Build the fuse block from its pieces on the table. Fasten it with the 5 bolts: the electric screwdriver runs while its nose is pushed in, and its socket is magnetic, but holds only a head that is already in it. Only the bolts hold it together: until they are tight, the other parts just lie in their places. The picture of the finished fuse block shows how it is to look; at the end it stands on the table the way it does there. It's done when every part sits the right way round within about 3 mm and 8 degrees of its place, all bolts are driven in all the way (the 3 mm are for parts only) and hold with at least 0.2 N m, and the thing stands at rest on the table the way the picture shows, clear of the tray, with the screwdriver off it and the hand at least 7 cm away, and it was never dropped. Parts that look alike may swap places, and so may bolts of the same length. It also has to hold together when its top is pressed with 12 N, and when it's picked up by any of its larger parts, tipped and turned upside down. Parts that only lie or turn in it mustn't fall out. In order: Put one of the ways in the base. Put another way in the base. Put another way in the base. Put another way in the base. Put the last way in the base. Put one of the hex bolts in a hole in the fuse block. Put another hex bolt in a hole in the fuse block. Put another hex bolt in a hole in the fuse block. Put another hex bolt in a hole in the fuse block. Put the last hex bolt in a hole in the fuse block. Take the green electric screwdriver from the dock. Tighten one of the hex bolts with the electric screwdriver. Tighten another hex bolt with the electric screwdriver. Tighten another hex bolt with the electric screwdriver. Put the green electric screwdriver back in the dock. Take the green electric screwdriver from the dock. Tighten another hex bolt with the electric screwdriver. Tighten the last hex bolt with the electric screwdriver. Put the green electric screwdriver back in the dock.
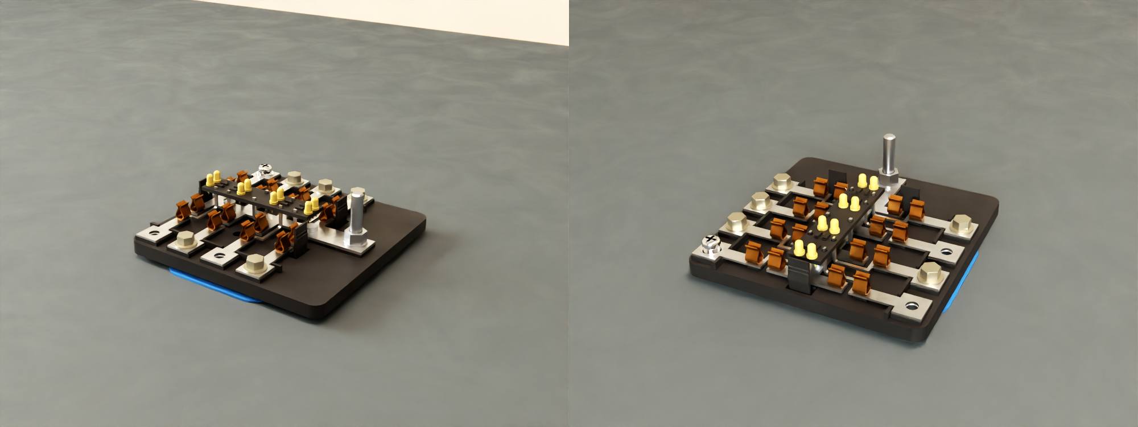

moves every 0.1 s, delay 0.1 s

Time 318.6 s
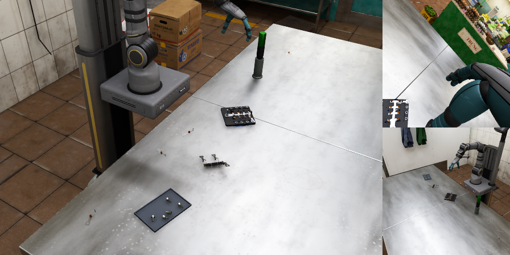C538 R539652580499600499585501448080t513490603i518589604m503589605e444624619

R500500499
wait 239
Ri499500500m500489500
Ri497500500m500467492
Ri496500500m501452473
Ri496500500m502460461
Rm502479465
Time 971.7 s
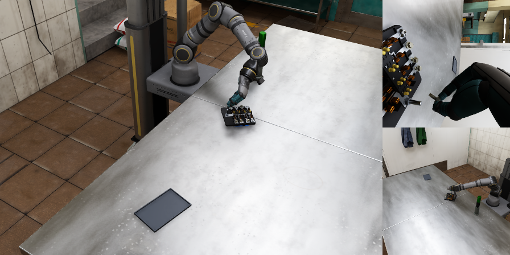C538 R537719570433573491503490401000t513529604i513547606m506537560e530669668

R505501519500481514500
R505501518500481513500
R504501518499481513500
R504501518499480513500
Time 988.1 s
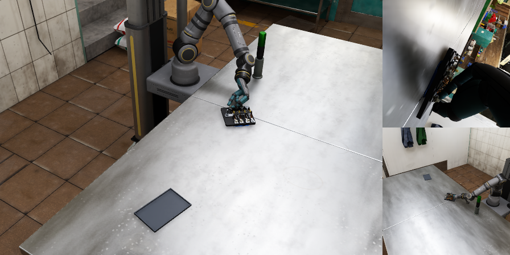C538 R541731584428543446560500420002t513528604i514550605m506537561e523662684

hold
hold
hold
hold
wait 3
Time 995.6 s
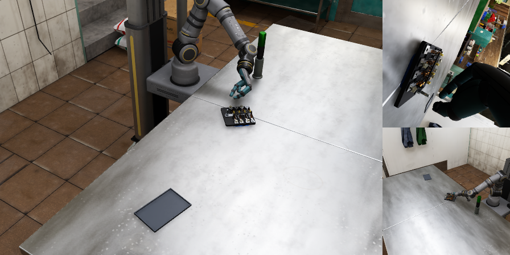C538 R542720586428543446560500420002t513529604i514550605m506537562e514658684

B500474500
B500461500
B500451500
B500442500
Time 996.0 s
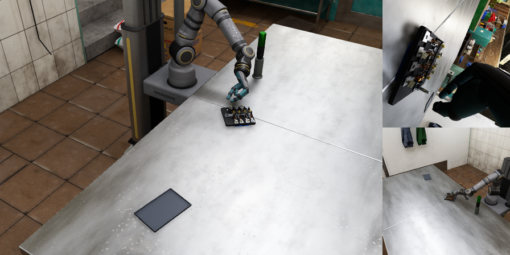C538 R538720578428543446560500420002t513529604i514550605m506537562e510658676

B501436500
B501431501
B500428501
B500428500
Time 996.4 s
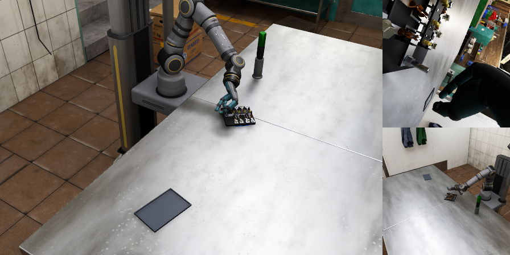C538 R523720554428543446560500420002t513529604i514550605m506537562e493658649

B500430500
B501435500
B500441500
B500450500
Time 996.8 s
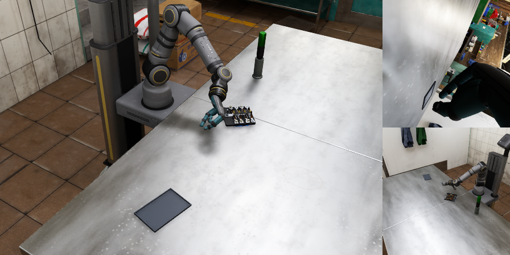C538 R511720533428543446560500420002t513529604i514550605m506537562e483658631

B500460500
B501472500
B500484500
hold
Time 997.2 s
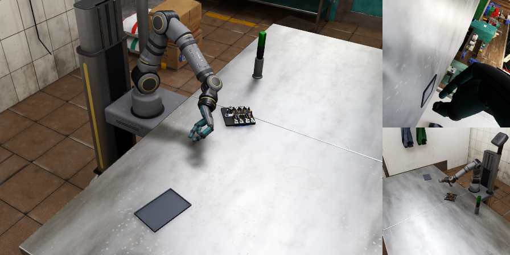C538 R502721518428543446560500420002t513529604i514550605m506537562e473658615

hold
hold
hold
hold
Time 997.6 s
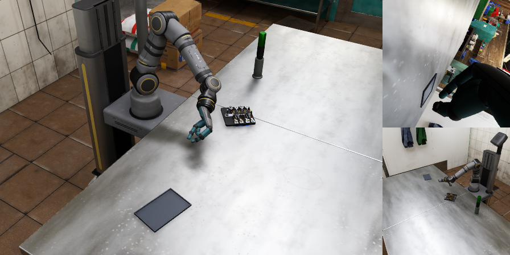C538 R501720518428543446560500420002t513529604i514550605m506537562e473658615

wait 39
R500499499
R500493500
R500485500
R500471500
R500459499
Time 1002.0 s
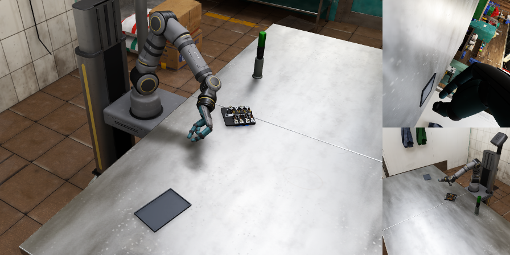C538 R501719518428543446560500420002t513529604i514550605m506537562e472658615

R500447500
R501441502t499497500i499503500
R505443514501498501500t500491500i499509500
R511448527502496501500t500486500i499514500
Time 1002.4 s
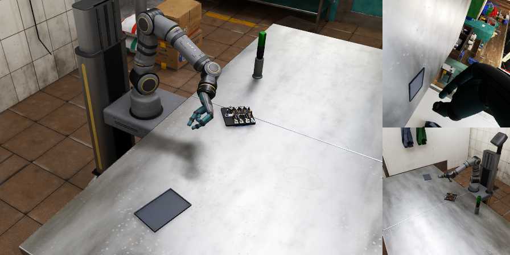C538 R502701518428543445561500420004t513527604i513551605m506537562e456655608

R516454540503494501500t500483500i500517500
R520458547504494501500t500481500i500518500
R521460551504494502500t500481500i500518500
R522461552505494502500t500482500i500516500
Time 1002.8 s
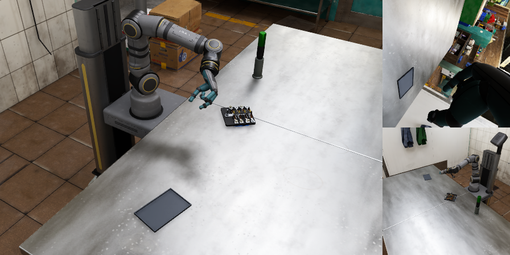C538 R506688528431545443565503424029t513511605i513568606m506537562e447655603

R522462553505493502500i500511499
R523464553505492502500e505499501
R524469554504491502500
R524474555504490502500
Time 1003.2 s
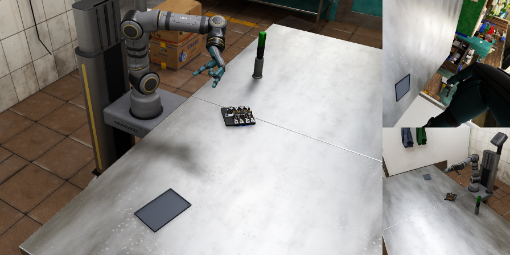C538 R513675545435547440571508430054t513494604i513583606m506537562e446655603

R524481558505488502500
R525486559505487503500i500504499
R525492561505486503500
R525496562505485503500
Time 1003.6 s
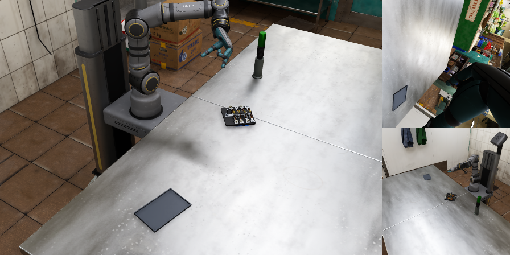C538 R522668566443549433580514442054t513493604i513583606m506537562e450655607

R525499563505484503500
R525499563505483503500
R525500563504482502500
R524500562504481502500
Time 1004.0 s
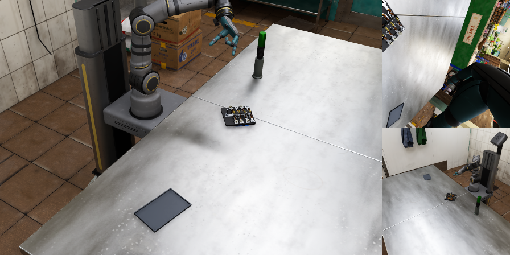C538 R529667584453550427588519456055t513493604i513586605m506537562e453654610

R524501562503480502500
R524500562503479503500
R525500562502479503500
R525500562502479502500
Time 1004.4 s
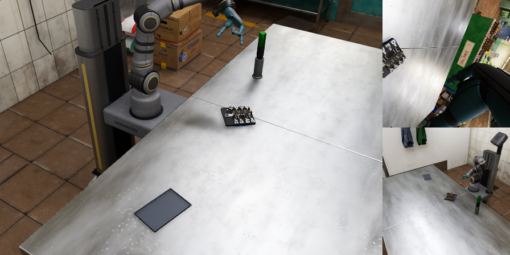C538 R538667608470552420595523480055t513493604i513586605m506537562e459655618

R525500562502478502500
R525500562502477501500
R524500562501476501500e513508526
R524500561501476501500
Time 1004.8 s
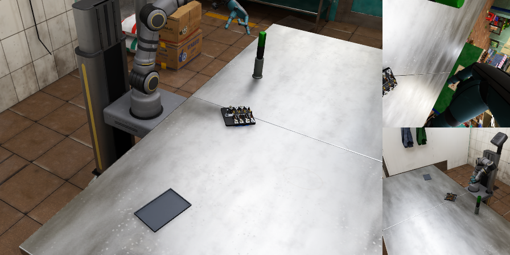C538 R546667626487553416597525501055t513493604i513586605m506537562e462656624

R524500561501475501500
R524499560501475500500
R524499560501474500500
R524500559500474500500
